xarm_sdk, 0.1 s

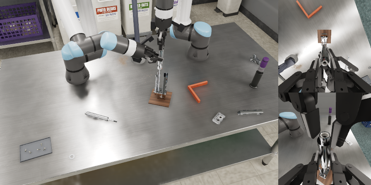R 379 -1 305, 0 86 -50, 100 0 0, 23. L 378 15 379, 0 0 -100, 86 -51 0, 28. Camera 1279 -348 1043, -67 19 -72, 27 96 -1
right.set_servo_cartesian([378.6, -1.0, 305.2, -179.9, -59.8, 90.0])
right.set_gripper_position(230)
left.set_servo_cartesian([378.3, 14.8, 379.3, 180.0, -0.2, 59.2])
left.set_gripper_position(281)

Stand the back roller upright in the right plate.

right.set_servo_cartesian([378.5, -1.4, 305.9, -179.9, -59.9, 90.0])
right.set_gripper_position(3)
left.set_servo_cartesian([378.3, 14.8, 379.4, 180.0, -0.2, 59.2])
left.set_gripper_position(2)
